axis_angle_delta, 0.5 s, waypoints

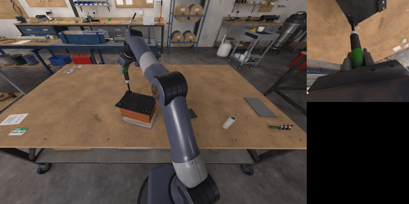R 634 342 372, 24 43 -87, -87 50 1, 35. Base. Head 0 45. Camera 22 154 698, 70 0 -71, 0 -100 0

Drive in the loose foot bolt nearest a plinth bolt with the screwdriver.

position: 0.1 0.1 -0.8; rotation: -0.17 0.98 -0.09 0.4; gripper: 0.0
base: 0.0 0.0 0.0
